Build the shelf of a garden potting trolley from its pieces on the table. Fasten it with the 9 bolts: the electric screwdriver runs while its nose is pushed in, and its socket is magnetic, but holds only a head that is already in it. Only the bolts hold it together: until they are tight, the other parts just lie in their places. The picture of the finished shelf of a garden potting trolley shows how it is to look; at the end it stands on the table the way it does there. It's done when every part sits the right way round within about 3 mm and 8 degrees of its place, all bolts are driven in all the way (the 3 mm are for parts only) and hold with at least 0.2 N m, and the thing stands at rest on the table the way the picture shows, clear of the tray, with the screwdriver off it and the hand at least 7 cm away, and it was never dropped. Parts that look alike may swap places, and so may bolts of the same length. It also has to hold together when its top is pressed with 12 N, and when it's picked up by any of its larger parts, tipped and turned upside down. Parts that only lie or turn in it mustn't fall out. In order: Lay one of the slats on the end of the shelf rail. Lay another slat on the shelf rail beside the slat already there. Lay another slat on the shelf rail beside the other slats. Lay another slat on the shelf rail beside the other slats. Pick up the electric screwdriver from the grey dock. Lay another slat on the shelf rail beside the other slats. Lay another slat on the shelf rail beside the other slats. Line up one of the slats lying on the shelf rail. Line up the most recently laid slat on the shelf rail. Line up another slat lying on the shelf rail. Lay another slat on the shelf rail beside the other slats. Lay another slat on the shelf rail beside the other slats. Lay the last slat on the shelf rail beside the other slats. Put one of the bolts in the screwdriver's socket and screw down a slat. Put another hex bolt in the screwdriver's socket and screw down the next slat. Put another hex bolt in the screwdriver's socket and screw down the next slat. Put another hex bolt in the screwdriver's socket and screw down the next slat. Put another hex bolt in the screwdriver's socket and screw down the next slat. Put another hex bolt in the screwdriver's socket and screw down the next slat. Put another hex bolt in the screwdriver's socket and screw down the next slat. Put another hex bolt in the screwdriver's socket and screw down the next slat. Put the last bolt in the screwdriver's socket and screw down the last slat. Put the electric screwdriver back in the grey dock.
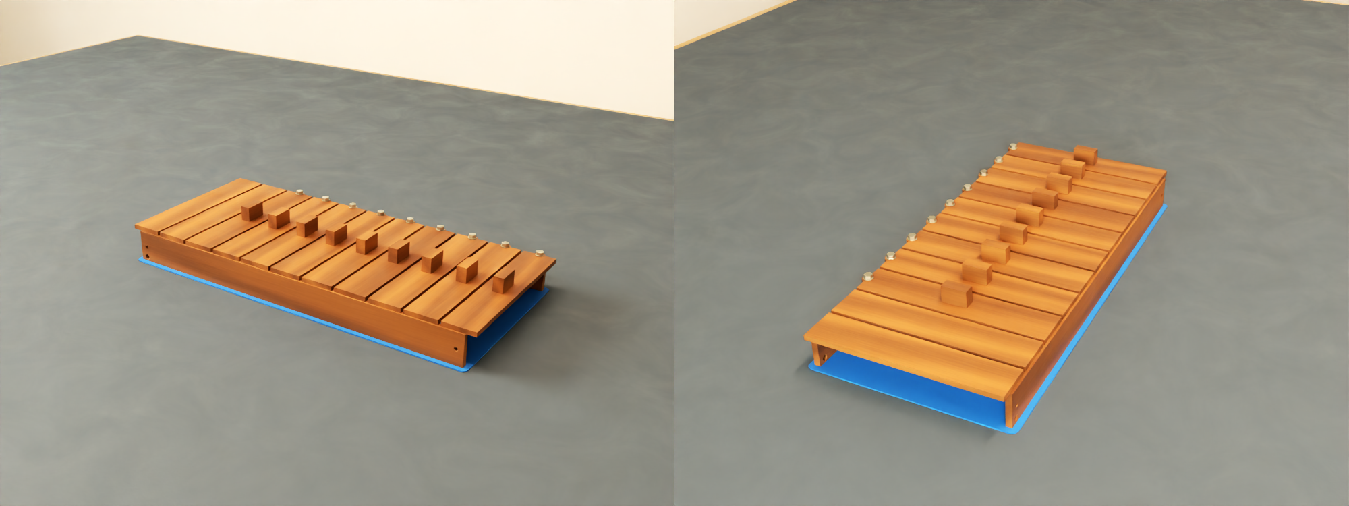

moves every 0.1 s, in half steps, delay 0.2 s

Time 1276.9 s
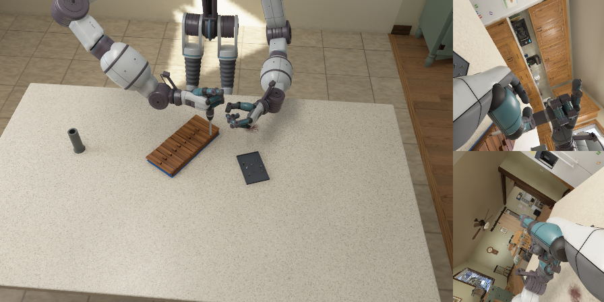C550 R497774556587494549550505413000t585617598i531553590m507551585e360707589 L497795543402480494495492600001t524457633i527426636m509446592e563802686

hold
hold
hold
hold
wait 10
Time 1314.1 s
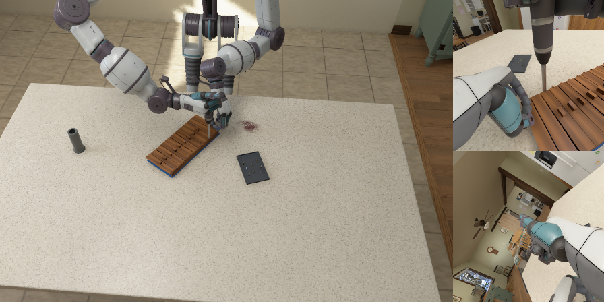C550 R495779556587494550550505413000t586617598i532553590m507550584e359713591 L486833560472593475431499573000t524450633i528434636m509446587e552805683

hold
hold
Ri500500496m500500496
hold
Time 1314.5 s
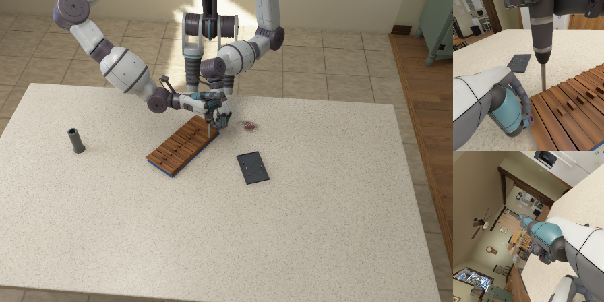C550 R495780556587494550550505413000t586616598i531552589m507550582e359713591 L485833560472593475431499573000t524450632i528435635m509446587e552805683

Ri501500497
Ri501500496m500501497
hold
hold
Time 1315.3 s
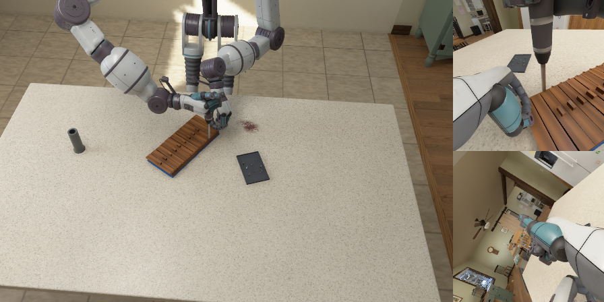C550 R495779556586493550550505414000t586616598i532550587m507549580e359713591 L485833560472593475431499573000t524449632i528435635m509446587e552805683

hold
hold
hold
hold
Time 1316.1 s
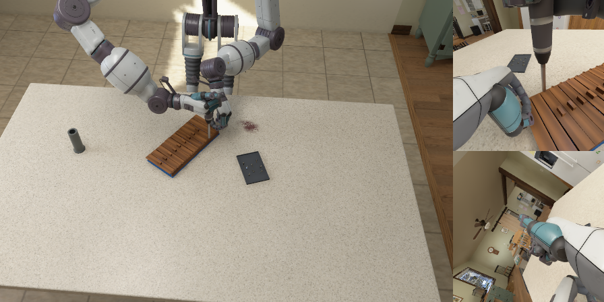C550 R495779556586493550550505414000t587616598i532550587m507548580e359713591 L485833560472593475431499573000t524449632i528435635m509446587e552805683

hold
hold
hold
hold
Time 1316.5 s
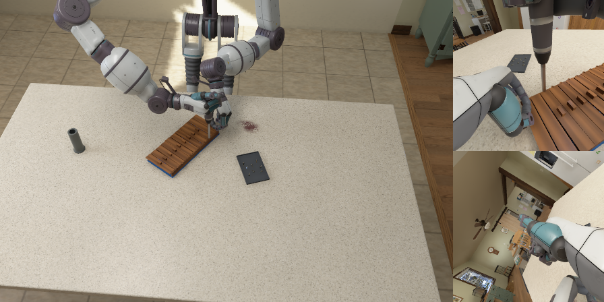C550 R495779556586493550550505414000t587616598i532550587m507548580e359713591 L485833560472593475431499573000t524449632i528435635m509446587e552805683

hold
hold
hold
hold
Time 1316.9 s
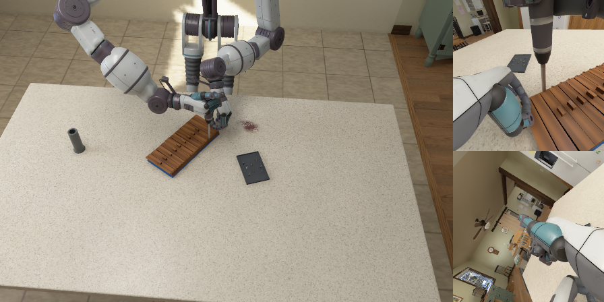C550 R495779556586493550550505414000t587616598i532550587m507548580e359713591 L485833560472593475431499573000t524449632i528435635m509446587e552805683

hold
hold
hold
hold
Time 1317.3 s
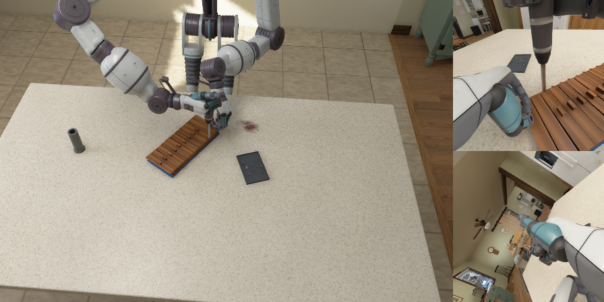C550 R495779556586493550550505414000t587616598i532550587m507548580e359713591 L485833560472593475431499573000t524449632i528435635m509446587e552805683

hold
hold
hold
hold
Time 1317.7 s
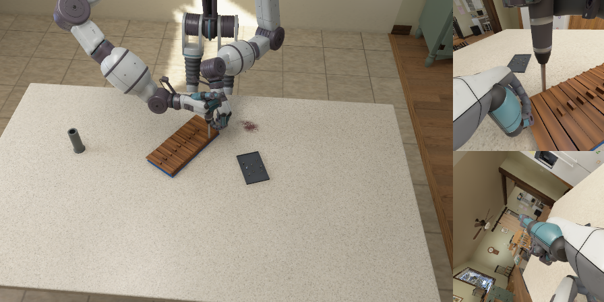C550 R495779556586493550550505414000t587616598i532550587m507548580e359713591 L485833560472593475431499573000t524449632i528435635m509446587e552805683

hold
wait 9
R500502498
R500496498502500502500
R498490498
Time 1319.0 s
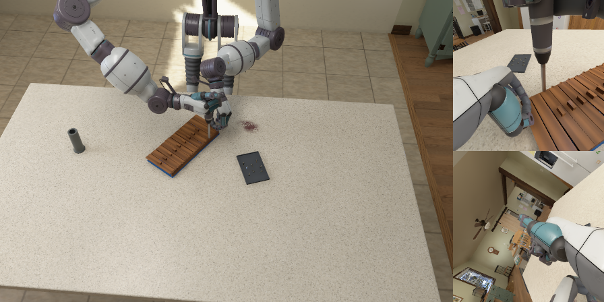C550 R495779556586493550550505414000t587616598i532550587m507548580e359713591 L485833560472593475431499573000t524449632i528435635m509446587e552805683

R498482498500500502500
R500464498
R500448500498502504500
R492436499m501501496
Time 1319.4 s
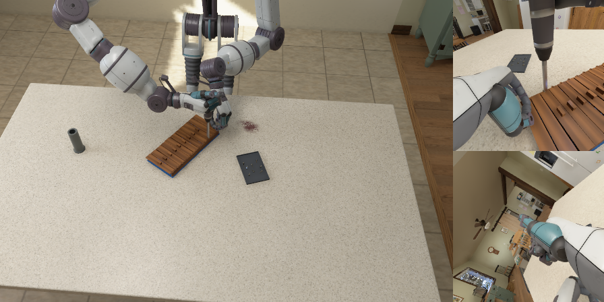C550 R495776556586493550550505414000t586616598i531550586m507548579e358712591 L485833560472593475431499573000t524450632i528435635m509446587e552805683

R481422494500504502500
R471414492500506502500
R461408491500506500500m500501496
R457404490500508500500e451438536 L500502500
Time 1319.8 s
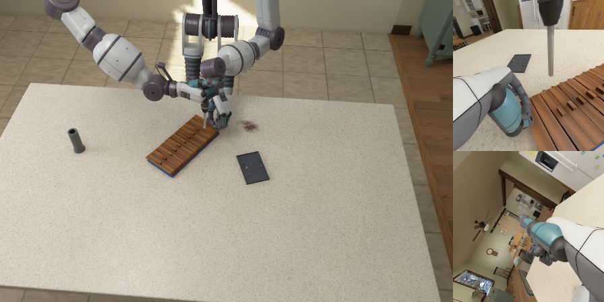C550 R493761555588494547548506412000t587616598i531550586m507548579e352703593 L485833560472593475432499573000t524450632i528435635m509446587e552805683

R457404488500508502500 L500496500
R457404488500508502500 L504480496500500498500
R457404488498508500500 L507456489t500503501i500497500m500500502
R459410489498508500500e464444543 L522456470502496498500t500507501i499493500m500500505e497500464
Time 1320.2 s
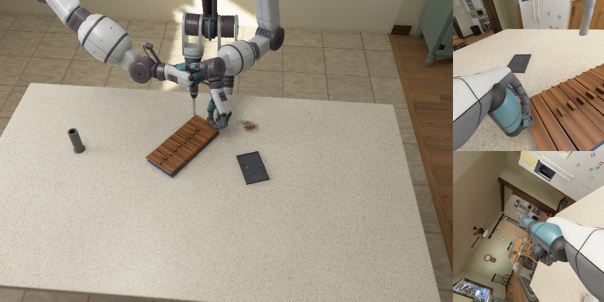C550 R484740552591494542542507410000t587616598i531550586m507548579e341690602 L486832560472593475431499573000t524449633i528435635m509446587e552805683

R461416491500506500500 L541478442506494498500t500508501i499492500m500500505
R465426491500506500500 L557496419506492496500
R473442490500504500500 L561504413505490494500e504496427
R481458494500504500500 L561502411505490494500
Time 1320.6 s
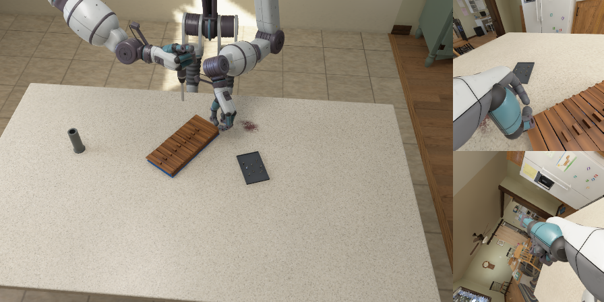C550 R475721550593493537537506407000t587616598i531550586m507548579e332678612 L492825550474594476429499571000t524456634i527428635m509446592e552805676

R490470497 L561500411506492496500
R494484499 L561502413506492496500
L561504415505490494500e506484427
L561504417505490494500
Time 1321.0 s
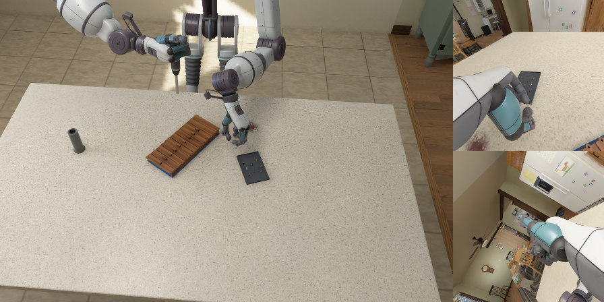C550 R471713549594493534535506406000t587616598i531550586m507548579e329673617 L505826531479595479425498566001t524458634i527426635m509446592e552804660

L559504417504490496500
L550510430504492496500
L538514447502494496500
R500498502 L523522466
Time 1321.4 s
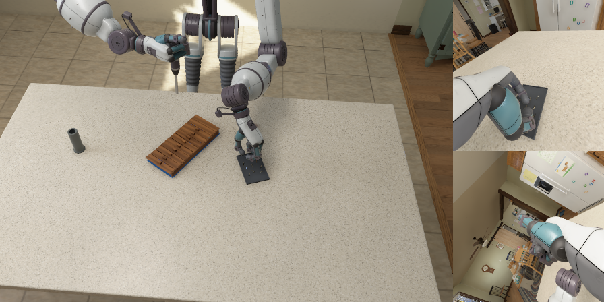C550 R471713549594493534535506406000t587616598i531550586m507548579e329673618 L519827513484597482420498560001t524458634i527426635m509446592e552800644

L511532483500498498500e505496492
L504532496
L502526500
L500516502
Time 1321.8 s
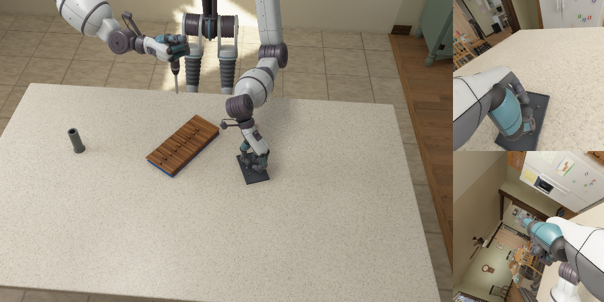C550 R471712549594493534535506406000t587616598i531550586m507548579e329673618 L523832506486598483419499558001t524458634i527426635m509446592e552798638

hold
hold
hold
hold
hold
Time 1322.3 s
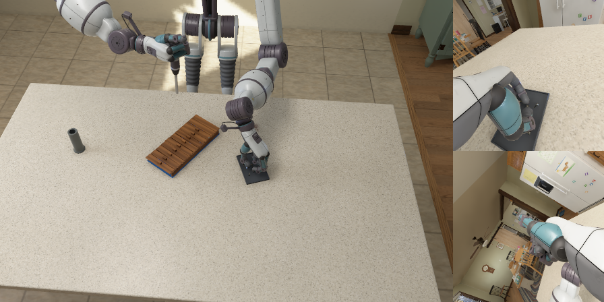C550 R471712549594493534535506406000t587616598i531550586m507548579e329673618 L523835506486597482419499558001t524458634i527426635m509446592e552798638

hold
hold
hold
hold
hold
hold
hold
hold
hold
hold
hold
hold
hold
hold
hold
hold
hold
hold
hold
hold
hold
hold
hold
hold
hold
hold
hold
hold
hold
hold
hold
hold
hold
hold
hold
hold
hold
hold
hold
hold
hold
L500500500
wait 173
L500502496
L497504492500502500500
L495506488
L495510486500502500500
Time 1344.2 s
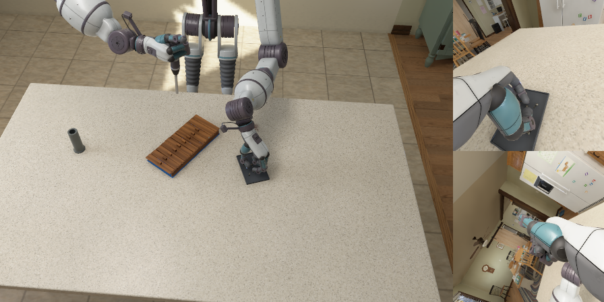C550 R471712549594493534535506406000t587616598i531550586m507548579e329673618 L523835506486597482419499558001t524458634i527426635m509446592e552798638

L495510488
L497510492500502500500
L500508496
L500508498
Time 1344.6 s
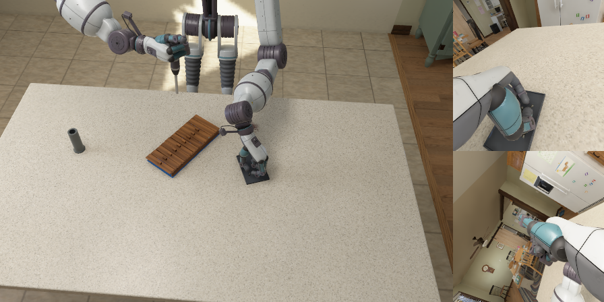C550 R471712549594493534535506406000t587616598i531550586m507548579e329673618 L522838503486598483420499560001t524458634i527426635m509446592e551798636

L500508500
L500508500
hold
hold
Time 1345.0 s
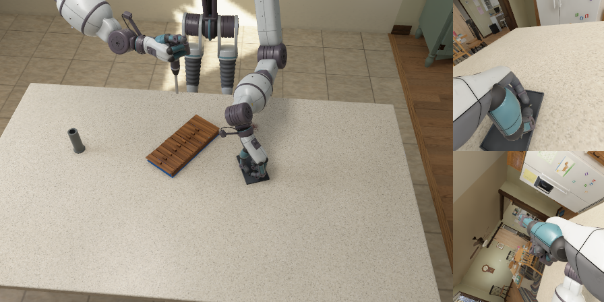C550 R471712549594493534535506406000t587616598i531550586m507548579e329673618 L522839503486597483420499560001t524457633i527426635m509446592e551798636

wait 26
Lt500497501i500502500
Lt500494500i501505500
hold
Lt500496500i501505500
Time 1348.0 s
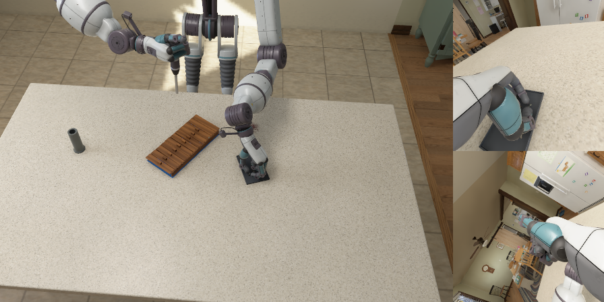C550 R471712549594493534535506406000t587616598i531550586m507548579e329673618 L522839503486597483420499560000t524457633i527427635m509446592e551798636

Lt500497500i500505500
hold
Lt500500499i500501499
Lt500497499i501504498m500500498
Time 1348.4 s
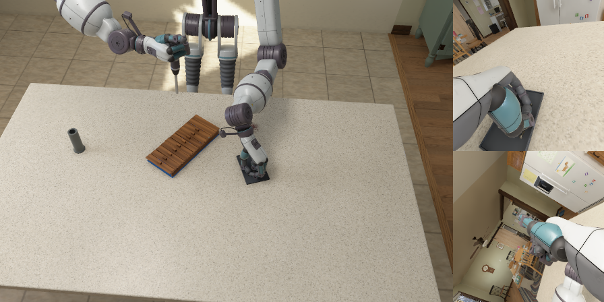C550 R471712549594493534535506406000t587616598i531550586m507548579e329673618 L522840503486597483420499560000t524451633i528433636m509446592e551798636

Lt500495498i501506497m500501496
hold
Lt501495498m500500496
Lm500500496
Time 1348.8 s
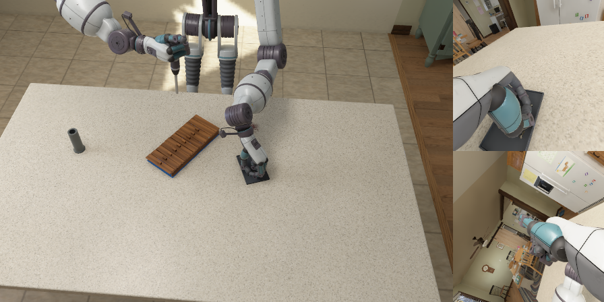C550 R471712549594493534535506406000t587616598i531550586m507548579e329673618 L522840503486597483420499560000t524451633i528434635m509446590e551798636

Lm500500496
Lm500500496
Lm500500496
Lm500500496
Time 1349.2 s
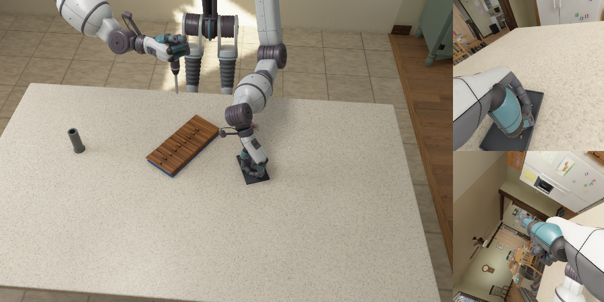C550 R471712549594493534535506406000t587616598i531550586m507548579e329673618 L522840503486597483420499560000t524450633i528435635m509446585e551798636

Lm500499497
Lm500499498
Lm500499498
Lm500499499
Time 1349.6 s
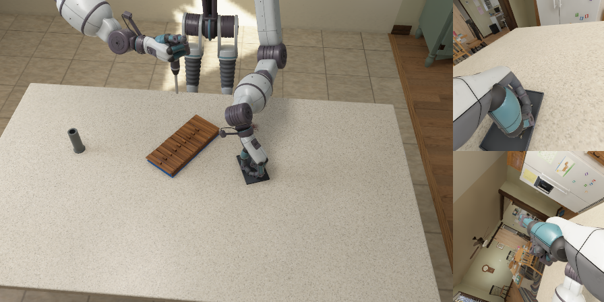C550 R471712549594493534535506406000t587616598i531550586m507548579e329673618 L522840503486597483420499560000t524450633i528435635m509446580e551798636

Lm500499499
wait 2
Li501504498
Lt501496498i501503498
Lt500497499i500502499m500500501
L500496502m500500502
L500488502t500498499m500501503
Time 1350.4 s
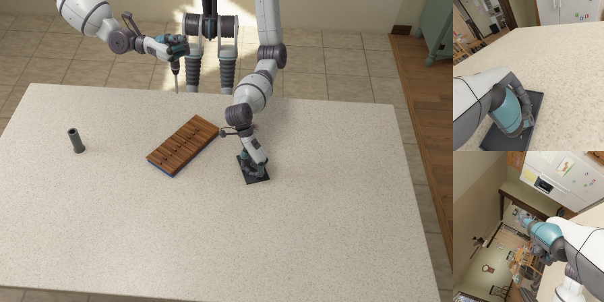C550 R471712549594493534535506406000t587616598i531550586m507548579e329673618 L522840503486597483420499560000t524450633i528435635m509444579e551798636

L502476504i500501499m500501503
L504470506m500501503
L504476506m500500503
L502484504
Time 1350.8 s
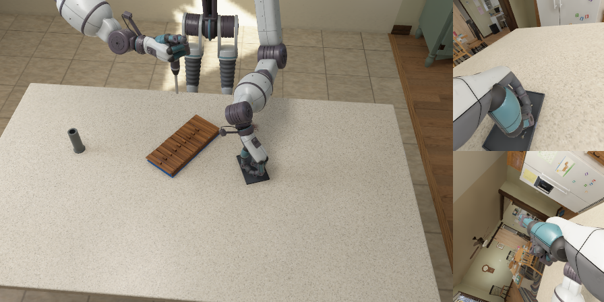C550 R471712549594493534535506406000t587616598i531550586m507548579e329673618 L523837503486597483420499560000t524450633i528434635m509445581e551798636

L500492502m500500502
Lt500499499
hold
Lm500500501
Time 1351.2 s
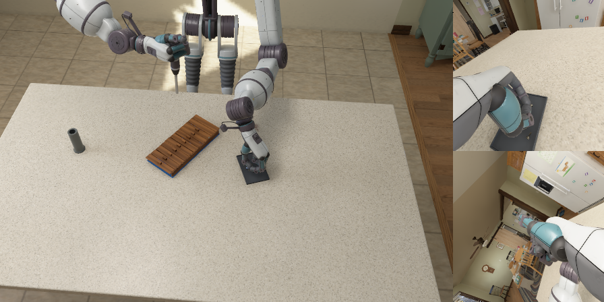C550 R471712549594493534535506406000t587616598i531550586m507548579e329673618 L523833504486597483420499560000t524450633i528434635m509445584e552798636

Li500501500
hold
hold
hold
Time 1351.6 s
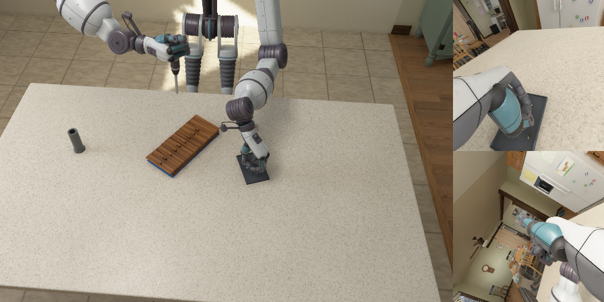C550 R471712549594493534535506406000t587616598i531550586m507548579e329673618 L523833504486597483420499560000t524450633i528434635m509445586e552798636

hold
hold
hold
hold
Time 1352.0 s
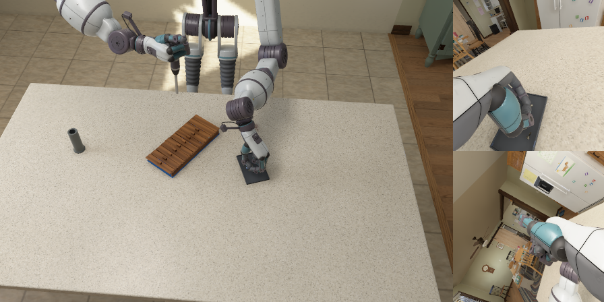C550 R471712549594493534535506406000t587616598i531550586m507548579e329673618 L523833504486597483420499560000t524451633i528434635m509445586e552798636

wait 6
Lt501499499
hold
hold
hold
hold
hold
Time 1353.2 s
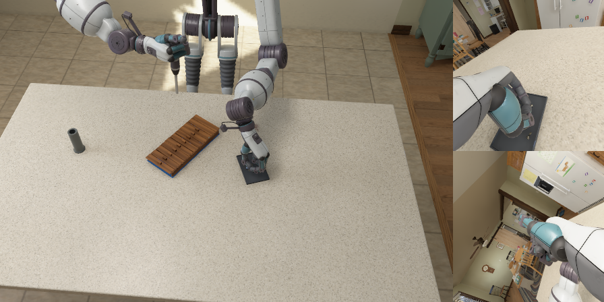C550 R471712549594493534535506406000t587616598i531550586m507548579e329673618 L523833504486597483420499560000t524451633i528434636m509445586e552798636

Lt500499500
hold
hold
hold
hold
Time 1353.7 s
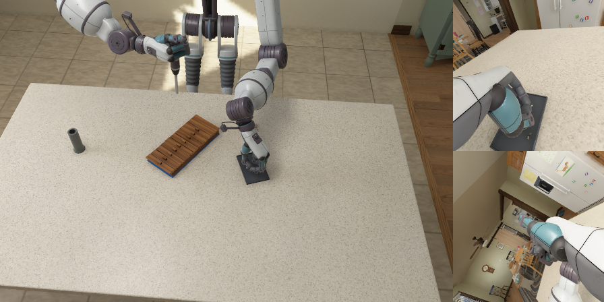C550 R471712549594493534535506406000t587616598i531550586m507548579e329673618 L523833504486597483420499560000t524451633i528434636m509445586e552798636

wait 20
L500492500
L500468502498500502500e510498495
L498450504497502506500
L493454513493508517500
